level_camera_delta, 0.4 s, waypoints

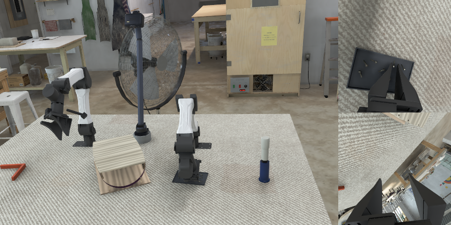R -532 625 1370, -1 71 -71, 70 -50 -51, 69. L 55 830 1317, 19 92 34, 97 -12 -21, 14. Camera 852, -3 37 93, 100 8 0

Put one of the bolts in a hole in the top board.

R501499500500499500500 L499504499499499500497
